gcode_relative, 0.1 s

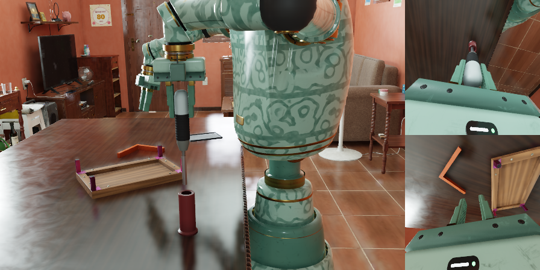R 376 -404 193, 24 7 -97, -25 97 1, 29. L 373 218 294, -1 -2 -100, -94 34 0, 32. Base. Camera 575 1119 483, -26 -93 -26, -96 27 -3

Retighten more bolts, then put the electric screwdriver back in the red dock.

T2 G91 G1 X-0.3 Y3.4 Z-12.6 A0.0 B0.0 C0.0 S22.6
